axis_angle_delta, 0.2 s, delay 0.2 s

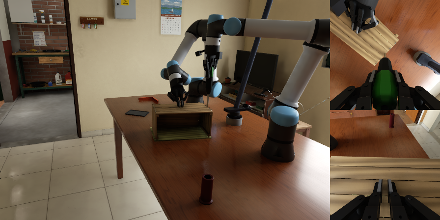R 404 24 182, 13 76 -64, 98 -17 0, 10. L 256 67 350, 2 -2 -100, -86 -50 0, 33. Camera 963 1176 561, -36 -88 -31, -93 37 2

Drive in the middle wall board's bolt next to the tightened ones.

right position: 0.0 0.0 -0.3; rotation: -0.87 0.45 -0.20 0.4
left position: 0.0 0.0 -0.3; rotation: -0.58 -0.80 -0.15 0.2; gripper: 2.5
